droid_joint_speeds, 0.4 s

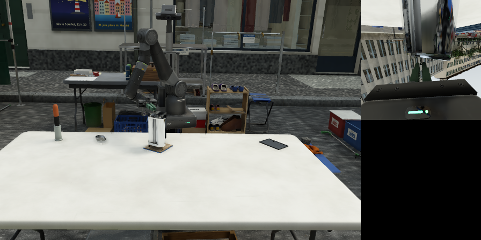R joints 61 41 108 100 79 27, 445 -232 994, 96 25 -8, -25 97 -5, 6. Torso joints 445. Base. Camera 2240 -551 1518, -92 25 -31, 25 97 2

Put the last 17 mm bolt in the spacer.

[0.00, 0.03, 0.00, 0.01, 0.01, -0.03, 1.00, 0.000, 0.000, 0.000, 0.000]
